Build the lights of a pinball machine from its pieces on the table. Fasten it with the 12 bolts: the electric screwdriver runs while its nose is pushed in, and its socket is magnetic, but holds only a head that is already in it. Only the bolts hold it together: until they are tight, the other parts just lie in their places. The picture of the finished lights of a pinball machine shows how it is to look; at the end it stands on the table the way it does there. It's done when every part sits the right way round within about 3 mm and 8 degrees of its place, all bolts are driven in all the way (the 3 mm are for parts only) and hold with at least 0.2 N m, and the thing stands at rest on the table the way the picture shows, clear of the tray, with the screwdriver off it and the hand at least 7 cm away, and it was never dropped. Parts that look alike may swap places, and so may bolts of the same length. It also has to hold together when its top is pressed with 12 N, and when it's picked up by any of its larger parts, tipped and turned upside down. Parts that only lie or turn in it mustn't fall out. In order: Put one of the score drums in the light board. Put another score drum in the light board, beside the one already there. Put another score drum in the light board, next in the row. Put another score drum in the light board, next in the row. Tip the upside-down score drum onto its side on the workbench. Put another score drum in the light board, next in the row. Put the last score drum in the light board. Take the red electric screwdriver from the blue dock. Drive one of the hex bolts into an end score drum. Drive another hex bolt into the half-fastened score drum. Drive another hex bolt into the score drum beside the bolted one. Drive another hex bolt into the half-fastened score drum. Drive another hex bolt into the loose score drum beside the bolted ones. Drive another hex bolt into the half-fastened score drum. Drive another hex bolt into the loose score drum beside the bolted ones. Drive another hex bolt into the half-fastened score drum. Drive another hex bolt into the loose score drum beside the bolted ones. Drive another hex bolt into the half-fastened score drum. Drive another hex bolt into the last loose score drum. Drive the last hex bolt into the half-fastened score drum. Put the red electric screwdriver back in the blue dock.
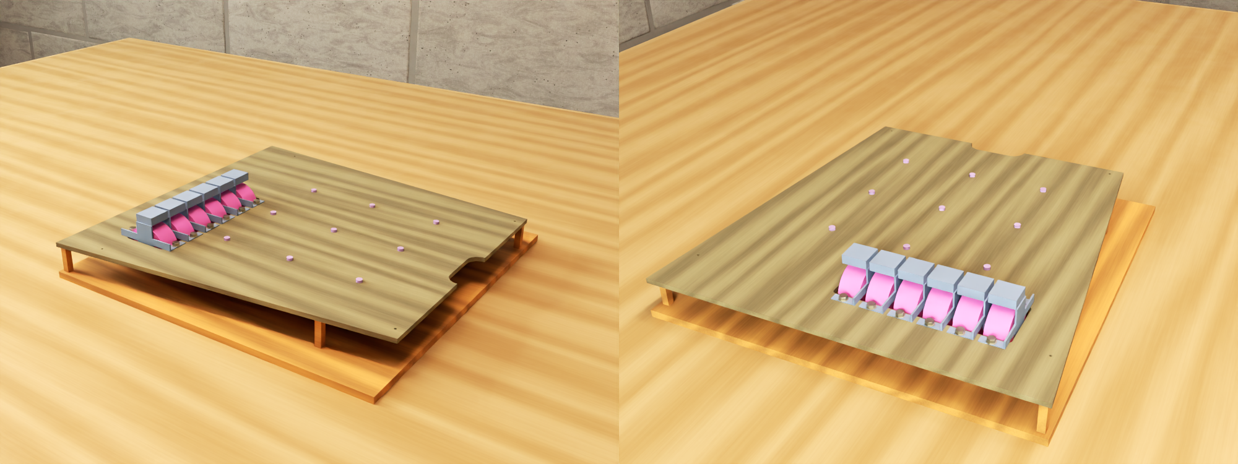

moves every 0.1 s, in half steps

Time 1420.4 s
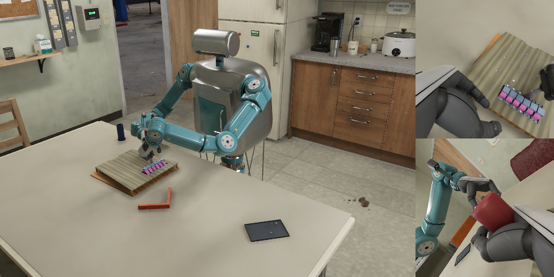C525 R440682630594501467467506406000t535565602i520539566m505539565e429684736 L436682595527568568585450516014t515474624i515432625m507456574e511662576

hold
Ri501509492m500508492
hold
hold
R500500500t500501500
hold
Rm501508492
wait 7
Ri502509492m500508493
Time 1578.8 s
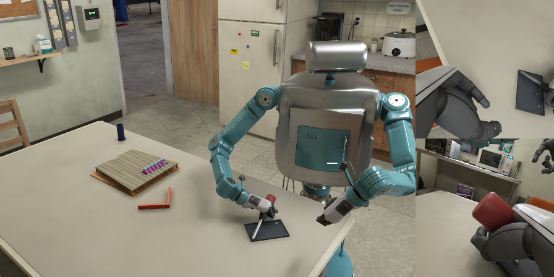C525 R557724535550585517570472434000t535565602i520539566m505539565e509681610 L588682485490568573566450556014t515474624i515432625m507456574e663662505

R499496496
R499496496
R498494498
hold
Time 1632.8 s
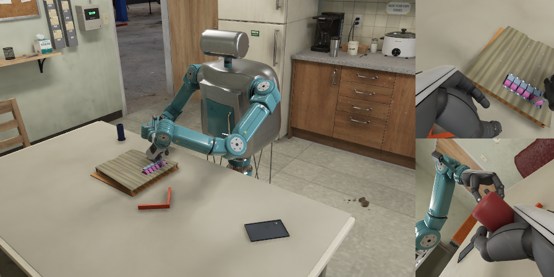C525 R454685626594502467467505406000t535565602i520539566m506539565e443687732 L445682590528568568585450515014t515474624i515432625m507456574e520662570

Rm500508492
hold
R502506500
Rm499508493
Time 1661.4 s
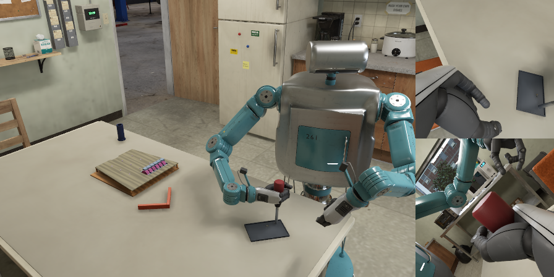C525 R573691536585502552552505415000t534565602i520539566m505539565e507678600 L588681484491568573566450555014t515474624i515432625m507456574e663662503

R512500488500536498500
R510500488500538498500i501509491
R510500486500538500500
R508500486502538500500
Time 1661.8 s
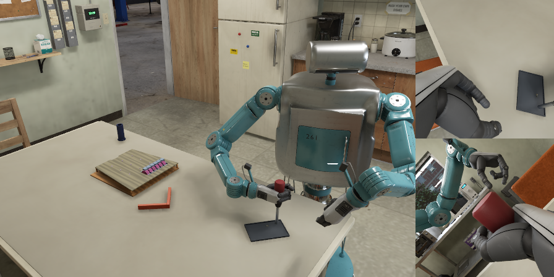C525 R575691532596502527527505404000t534565602i520539566m505539565e507679610 L588682484491568573566450555014t515474624i515432625m507456574e663662503

R506500485500538498500e501500544
R506500487500538498500m501508493
R506500487500536500500
R504500487500536500500
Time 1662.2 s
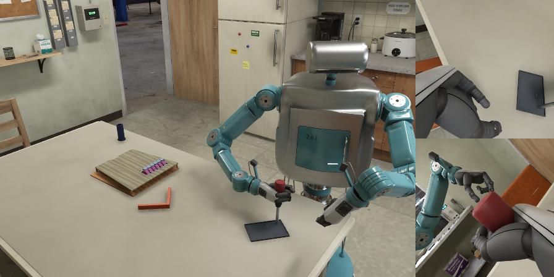C525 R576691528600501500500504400000t534565602i520539566m506539565e508679619 L588682484491568573566450555014t515474624i515432625m507456574e663662503

R502500486500538498500m500508492
R502500486500538498500
R502500486500538500500
R502500486500538500500
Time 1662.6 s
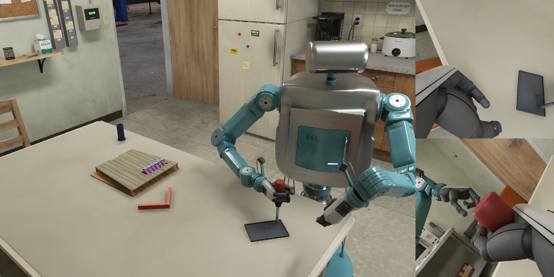C525 R576691524596501472472504404000t534565602i520539566m505539565e513681627 L588682484491568573566450555014t515474624i515432625m507456574e663662503

R501500484500538500500
R499500484500536500500
R498500486500536498500i501509492
R496500487500538498500
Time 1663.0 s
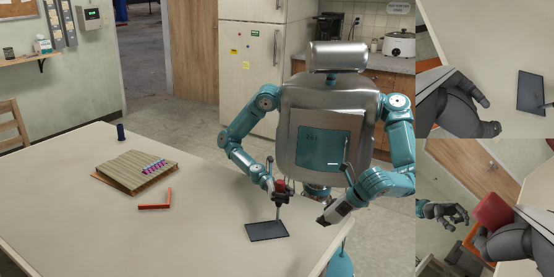C525 R575691520585500447447504415000t534565602i520539566m505539565e520685631 L588682484491568573566450555014t515474624i515432625m507456574e663662503

R496500487500538500500
R496500487500536500500e562526516
R496500490500532500500
R499500496500526500500
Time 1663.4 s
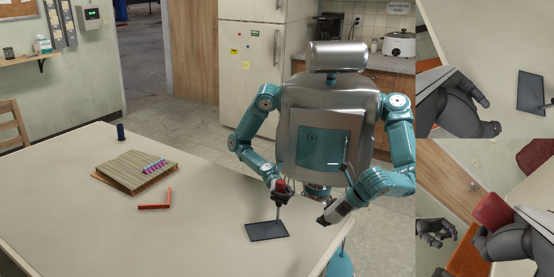C525 R574691517569501428428504431000t534565602i520539566m505539565e532690635 L588681484491568573566450555014t515474624i515432625m507456574e663662503

R502500500500518500500
R505500505
R505500507
hold
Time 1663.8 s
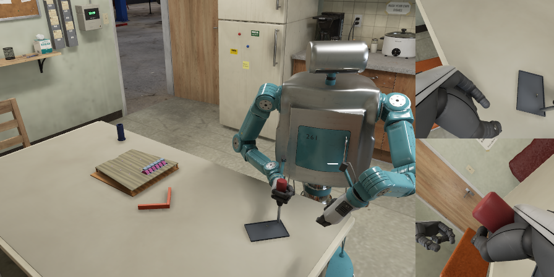C525 R574691517565501424424504435000t534565602i520539566m505539565e538691637 L588682484491568573566450555014t515474624i515432625m507456574e663662503

hold
hold
Ri502509492
hold
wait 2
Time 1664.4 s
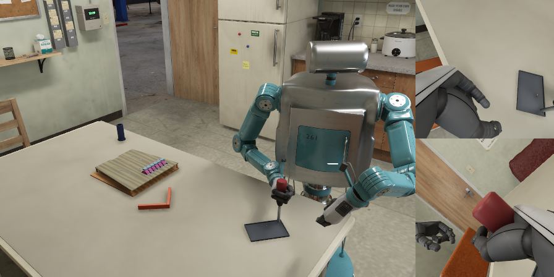C525 R574691517565501424424504435000t534565602i520539566m505539565e538691637 L588682484491568573566450555014t515474624i515432625m507456574e663662503

hold
hold
hold
hold
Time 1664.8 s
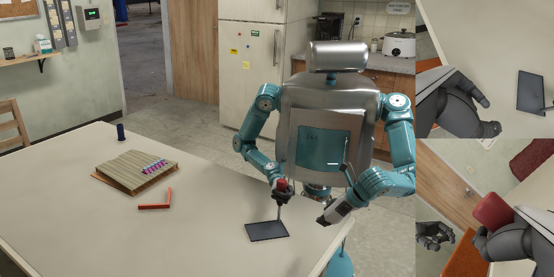C525 R574691517565501424424504435000t534565602i520539566m505539565e538691637 L588682484491568573566450555014t515474624i515432625m507456574e663662503

Ri501509491
Rm500507491
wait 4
Rm500508492
hold
Ri501509492
hold
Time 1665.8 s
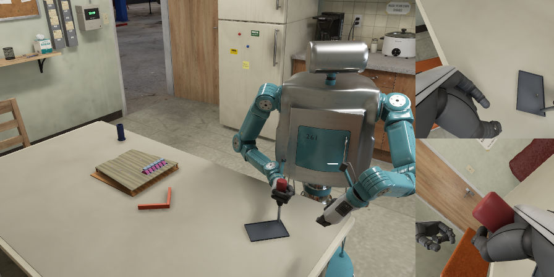C525 R574691517565500424424504435000t534565602i520539566m505539565e538691637 L588682484491568573566450555014t515474624i515432625m507456574e663662503

hold
hold
hold
hold
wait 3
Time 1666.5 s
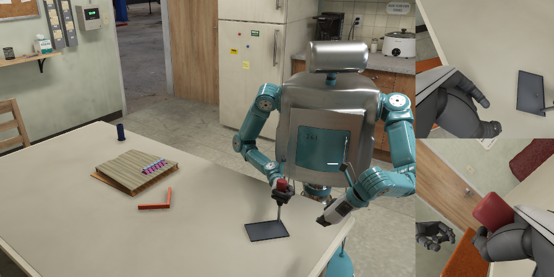C525 R574691517565501424424504435000t534565602i520539566m505539565e538691637 L588682484491568573566450555014t515474624i515432625m507456574e663662503

hold
hold
Rm500508493
hold
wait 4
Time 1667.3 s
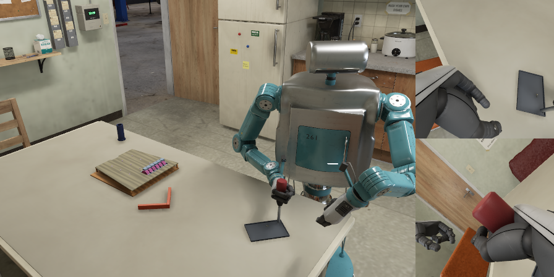C525 R574691517565501424424504435000t534565602i520539566m505539565e538691637 L588682484491568573566450555014t515474624i515432625m507456574e663662503

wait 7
Rm500508492
hold
hold
hold
Ri502509492
hold
hold
hold
hold
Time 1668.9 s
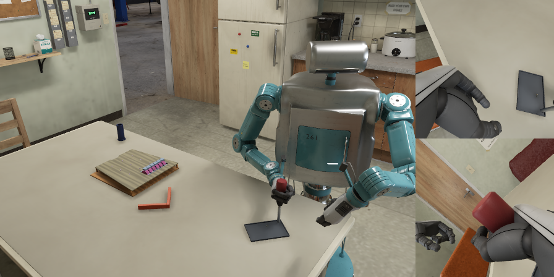C525 R574691517565501424424504435000t534565602i521539566m505539565e538691637 L588682484491568573566450555014t515474624i515432625m507456574e663662503

Ri501509492
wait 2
R503500504
R505500507
R506500509
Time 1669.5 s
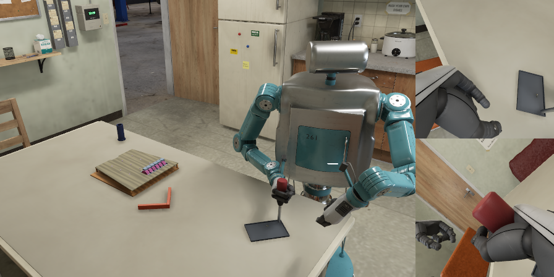C525 R575691518565501424424504435000t534565602i520539566m505539565e538691638 L588682484491568573566450555014t515474624i515432625m507456574e663662503

R506500509
R503500508
hold
hold
